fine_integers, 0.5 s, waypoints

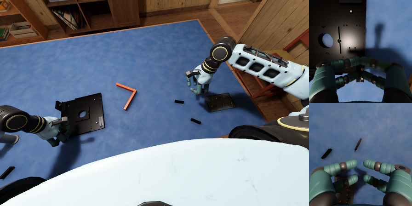R 386 -266 865, -2 21 -98, 100 9 0, 10, tips 19 -13 109, 19 13 109, -19 13 109, -19 -13 109. L 321 348 806, 1 -12 -99, -100 -6 0, 0, tips 19 5 108, 19 -6 108, -19 -12 110, -19 11 110. Base. Camera 113 -14 1360, 43 -10 -90, -22 -97 0
38572,-26566,86541,-20046,-22041,-2106,988,1858,-1299,10899,1857,1309,10929,-1857,1346,10937,-1857,-1329,10922,32062,34837,80610,22313,-20921,1400,0,1856,514,10779,1857,-568,10796,-1857,-1178,10990,-1857,1138,10959,0,0,0

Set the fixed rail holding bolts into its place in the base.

38572,-26576,86540,-20080,-22065,-2081,918,1857,-1260,10920,1857,1264,10945,-1857,1416,10940,-1857,-1268,10964,32307,34830,78359,22246,-21032,1367,25,1856,314,10679,1857,-305,10616,-1857,-479,10596,-1857,541,10558,11,21,6
